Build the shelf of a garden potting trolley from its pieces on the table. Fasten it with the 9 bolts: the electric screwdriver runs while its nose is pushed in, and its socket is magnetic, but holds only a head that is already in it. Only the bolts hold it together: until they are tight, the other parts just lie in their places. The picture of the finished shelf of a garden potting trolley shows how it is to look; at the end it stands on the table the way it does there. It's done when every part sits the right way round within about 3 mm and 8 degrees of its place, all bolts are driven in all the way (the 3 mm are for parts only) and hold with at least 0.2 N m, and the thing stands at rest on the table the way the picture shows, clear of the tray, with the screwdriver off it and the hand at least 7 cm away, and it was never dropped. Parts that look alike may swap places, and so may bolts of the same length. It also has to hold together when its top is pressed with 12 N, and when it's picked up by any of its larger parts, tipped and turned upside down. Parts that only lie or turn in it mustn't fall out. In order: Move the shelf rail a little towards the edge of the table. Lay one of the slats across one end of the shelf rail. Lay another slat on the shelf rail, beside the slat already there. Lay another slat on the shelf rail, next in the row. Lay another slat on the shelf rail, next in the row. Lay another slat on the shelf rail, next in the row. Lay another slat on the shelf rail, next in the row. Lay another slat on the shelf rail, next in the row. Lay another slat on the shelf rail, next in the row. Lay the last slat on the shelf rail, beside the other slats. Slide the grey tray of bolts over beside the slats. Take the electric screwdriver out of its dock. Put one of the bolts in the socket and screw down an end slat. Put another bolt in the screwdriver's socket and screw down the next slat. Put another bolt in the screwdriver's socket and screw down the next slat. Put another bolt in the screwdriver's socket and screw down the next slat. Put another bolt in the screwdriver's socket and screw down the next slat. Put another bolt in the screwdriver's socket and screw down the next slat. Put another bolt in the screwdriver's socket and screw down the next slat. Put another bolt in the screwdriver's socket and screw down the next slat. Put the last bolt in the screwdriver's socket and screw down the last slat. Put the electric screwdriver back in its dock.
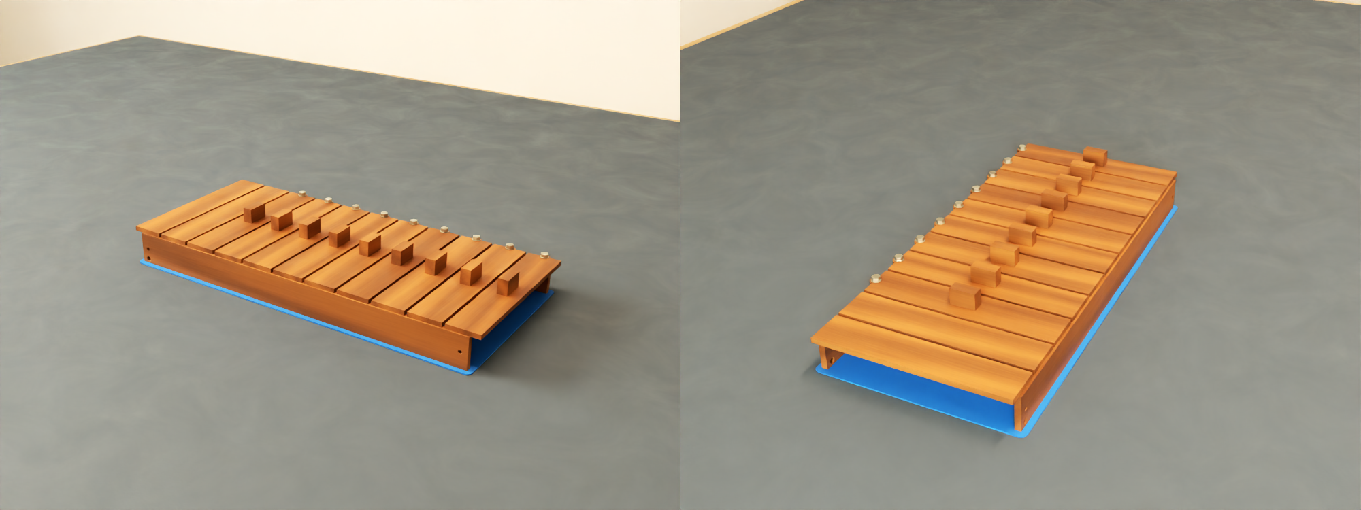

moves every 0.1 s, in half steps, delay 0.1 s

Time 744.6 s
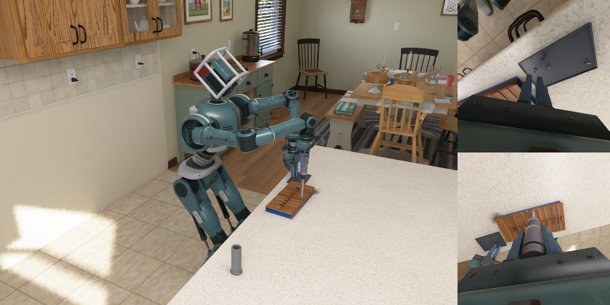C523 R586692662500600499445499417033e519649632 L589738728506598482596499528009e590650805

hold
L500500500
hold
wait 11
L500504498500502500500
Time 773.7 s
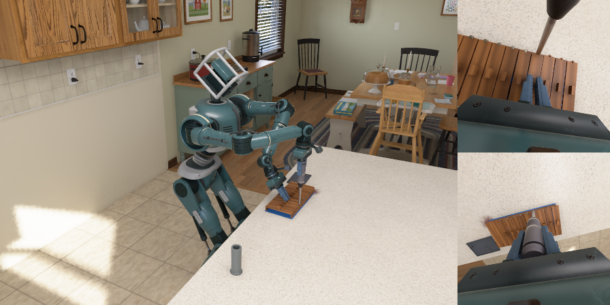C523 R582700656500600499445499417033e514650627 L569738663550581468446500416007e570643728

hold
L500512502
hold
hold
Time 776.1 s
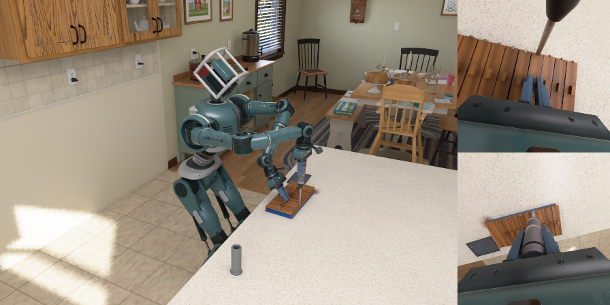C523 R582700656500600499445499417033e514650627 L569738663550581468446500416007e570643728

hold
R500508500 L500512502
hold
hold
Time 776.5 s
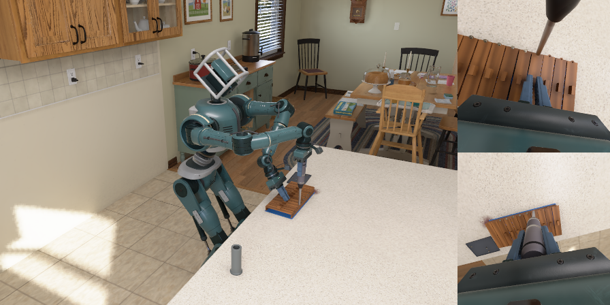C523 R583700656500600499445499417033e514650627 L569738663550581468446500416007e570643728

hold
R502510500
hold
hold
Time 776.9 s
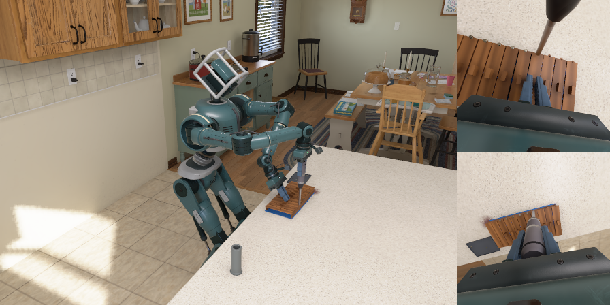C523 R583700656500600499445499417033e514650627 L569738663550581468446500416007e570643728

hold
hold
Re502540498 Le585690584
hold
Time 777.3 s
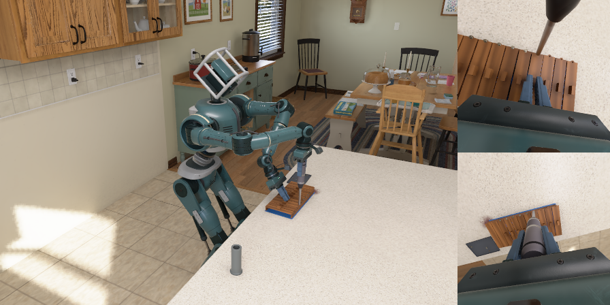C523 R582700656500600499445499417033e514650627 L569738663550581468446500416007e570643728

R502510500
L509506502
hold
L506508501
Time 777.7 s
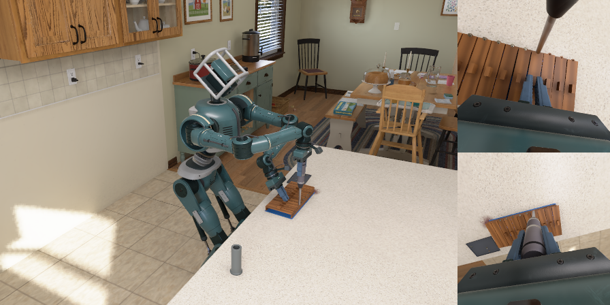C523 R582700656500600499445500417033e514655627 L569739663549581469446500416007e581666739

L506510501
hold
L506512501
hold
hold
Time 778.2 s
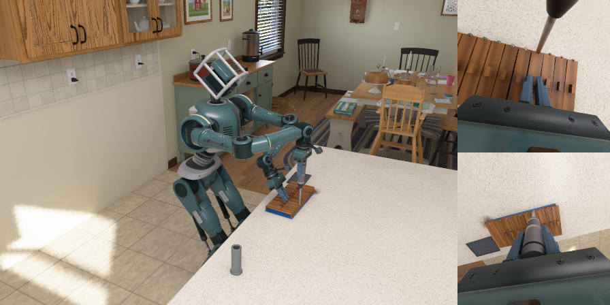C523 R582700656500600499445500417033e514655627 L569739663549581468446500416007e581666739

hold
hold
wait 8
R502506500
R502504500
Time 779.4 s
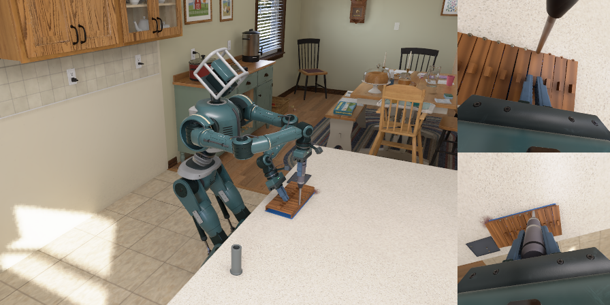C523 R582700656500600499445500417033e514655627 L569739663549581468446499416007e581667739

R502496500
R502488500
R502476500
R502458500 L506512501502500500514
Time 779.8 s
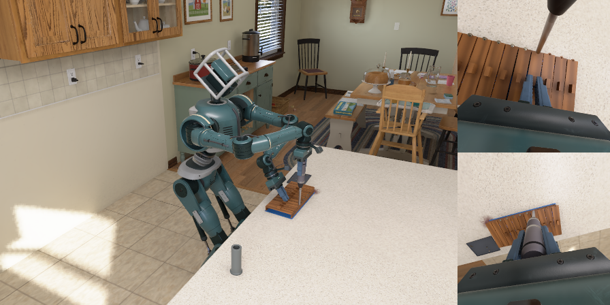C523 R583700656500600499445500417033e514654627 L569739663549581468446499416007e581666739

R500460500 L506508501500500500511
R502474500 L506504501
R502484500 L505502503
L503500503502500500500
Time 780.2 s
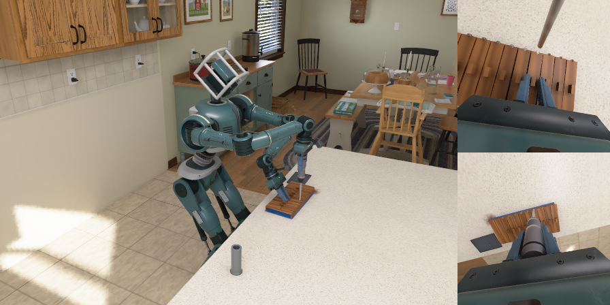C523 R583693656500600500445500417033e515651628 L569739663549581468446499416017e581666739

hold
hold
L500494500
L498488500500500500495
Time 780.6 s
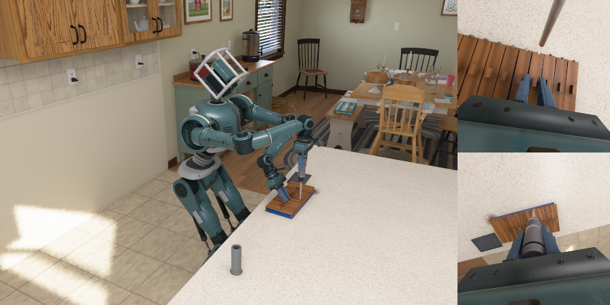C523 R583692656500600500445500417033e515650628 L569738664549581469446500416018e581666739

L493472506
L488454511500498500493
L495452524491484508500
L509468541480460523500
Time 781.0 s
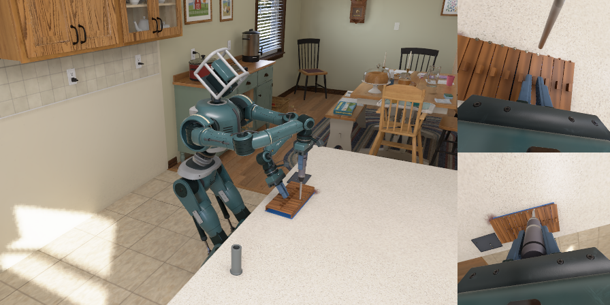C523 R583692656500600500445500417033e515651628 L568733665549581469446500416010e582663740

L522488555472442531500
L529502557471434535500
L531506559471430535500
L535506560473426534500
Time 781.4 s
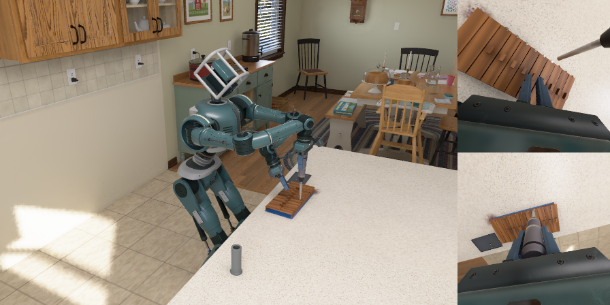C523 R583692656500600500445500417033e515651628 L571729675544585471482477404010e588666752

L535506560474426532500
L533506558476426532500
L533504558476424530500e509522570
L533504558478422529500
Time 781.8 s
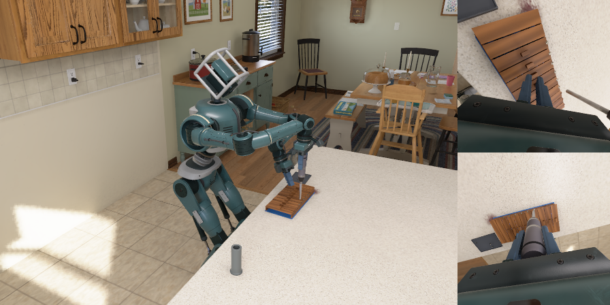C523 R583692656500600500445500417033e515651628 L579729687538589476539461417010e591673767

L533504558480422529500
L533508558482422528500
L535506558481422527500
L535504558483422526500
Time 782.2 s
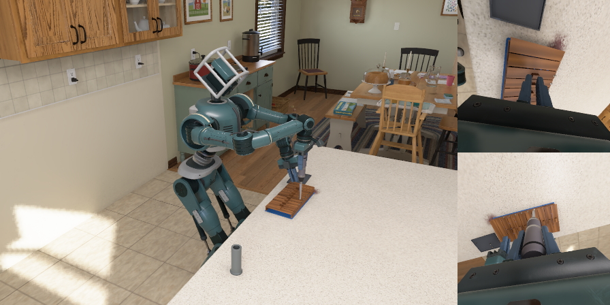C523 R583692656500600500445500417033e515650628 L586730699531593481584464459010e592678782

L533504560485418526500
L531504561489418523500e494504557
L531504561490420522500
L533502560490418521500
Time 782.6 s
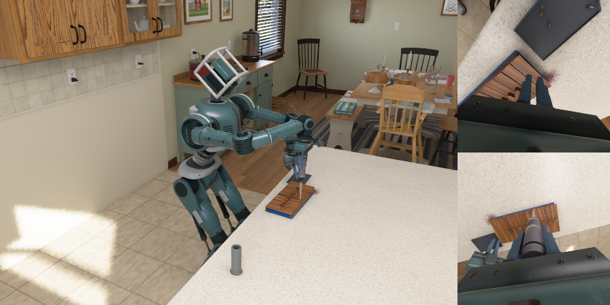C523 R583692656500600500445500417033e515650628 L593731712523596486596479517010e590680794

L533504560492416520500
L531506561494418520500
L533506560496418519500
L533506560497416517500
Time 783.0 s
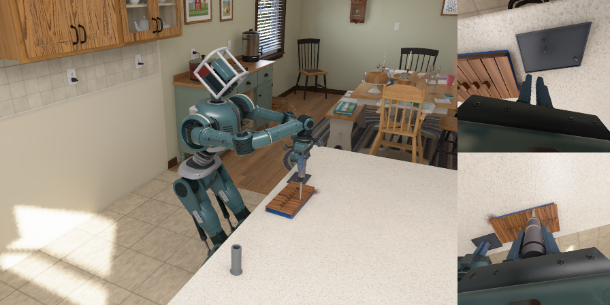C523 R583692656500600500445500417033e515650628 L599732725515598492572495570010e587681805

L531506561499416516500e488492539
L531504561499416515500
L531502559501418514500
L526504556503424512500
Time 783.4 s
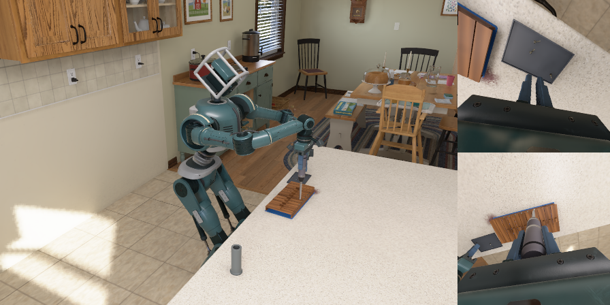C523 R583692656500600500445500417033e515650628 L606733738507600497519502598010e584680813

L522514544504440509500
L514528530503456505500
L509532514503476503500
L505524505
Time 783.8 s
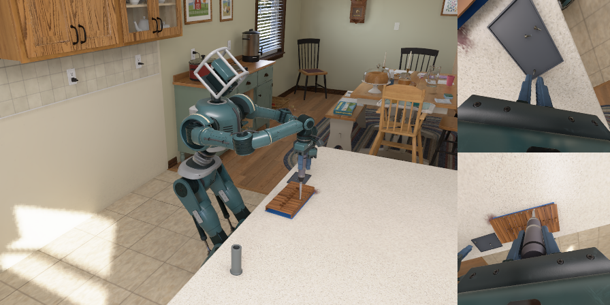C523 R583692656500600500445500417033e515650628 L610736748500600500474500597010e582681817

L502514500500498500500
L500506500
hold
hold
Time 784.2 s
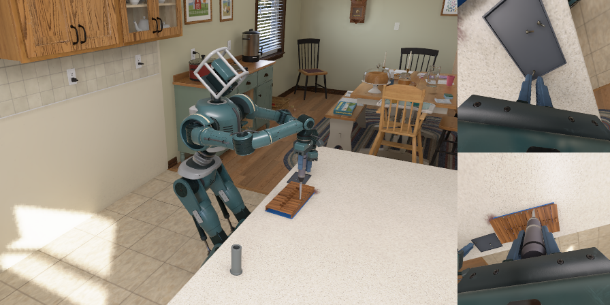C523 R583692656500600500445500417033e515650628 L611740748499600501469499595010e582682817

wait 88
L500502500
L500506498500502500500
L497514497
L496522499500502500500
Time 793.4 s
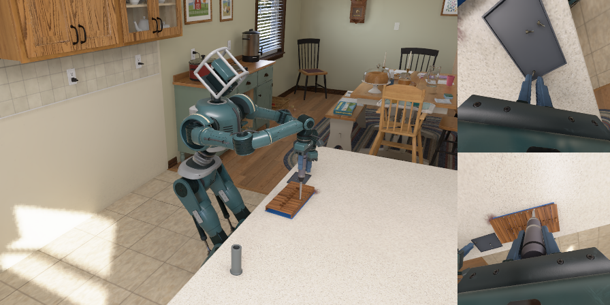C523 R583692656500600500445500417033e515650628 L611740748499600501470499595010e582682817

L496524499500502500500
L498520500
L500514500
L500508500
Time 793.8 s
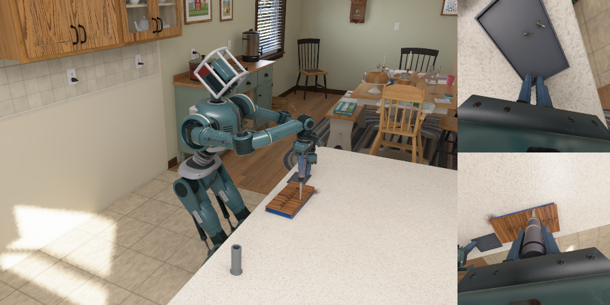C523 R583692656500600500445500417033e515650628 L610745748499600501471499596010e581684817

L500504498
L500504500500500500489
hold
hold
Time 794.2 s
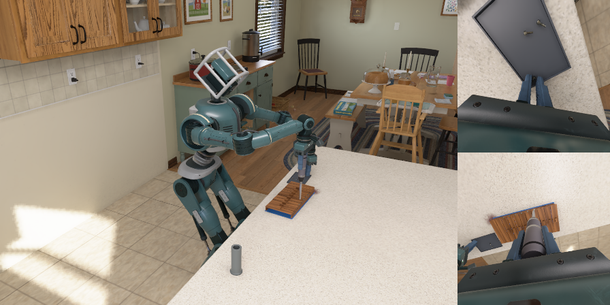C523 R583692656500600500445500417033e515650628 L610745748500600501471499596007e581684816

hold
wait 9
L498502498
hold
L495500497
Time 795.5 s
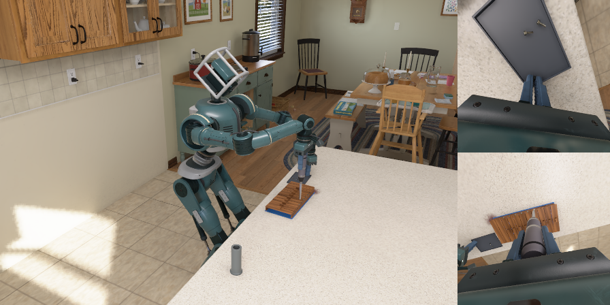C523 R583692656500600500445500417033e515650628 L610745748500600501471499596006e581684816

L493500497
L493500495
L491500494
L491500494
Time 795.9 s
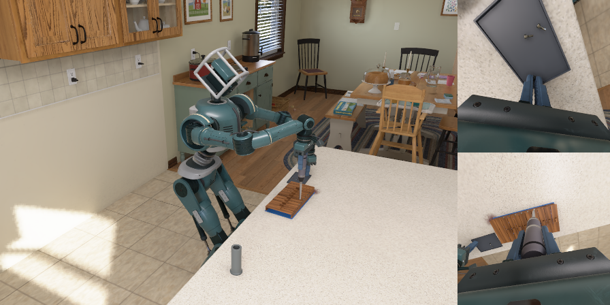C523 R583692656500600500445500417033e515650628 L609745747499600501471499596006e581684816

L493502495
hold
L498504498500500500514
L500504500500500500505
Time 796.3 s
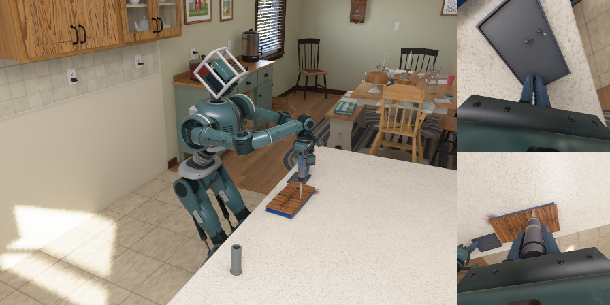C523 R583692656500600500445500417033e515650628 L608745746500600501471499596006e581684816

hold
hold
hold
L500494500
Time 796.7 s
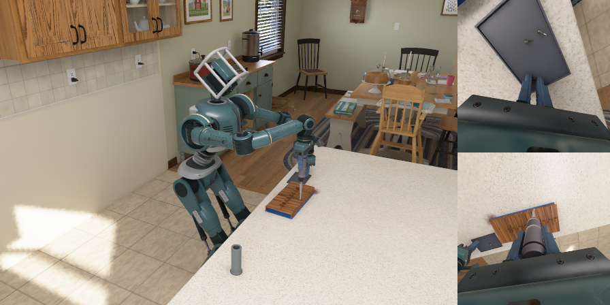C523 R583692656500600500445500417033e515650628 L608746746499600501471499596011e581685816

L500486500
L502478502500500500503
L502474502
L502478502500500500495e505484503
